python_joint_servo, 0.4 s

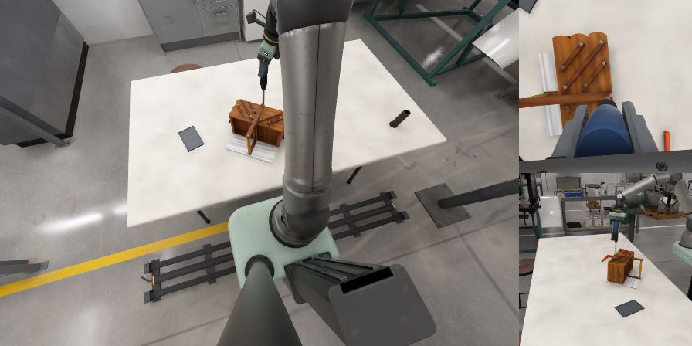R joints 1 28 -14 90 24 59 102, 612 -59 346, 16 21 -96, 80 -60 0, 34. Torso joints 583. Base. Camera -10 134 811, 39 -11 -91, -28 -96 0
arm.servo_j([0.019, 0.492, -0.244, 1.563, 0.422, 1.028, 1.777])
arm.gripper.move(0.034)
torso.move(0.583)
base.move(0.000, 0.000, 0.000)

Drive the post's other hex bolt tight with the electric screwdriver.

arm.servo_j([0.020, 0.510, -0.243, 1.536, 0.424, 1.036, 1.782])
arm.gripper.move(0.024)
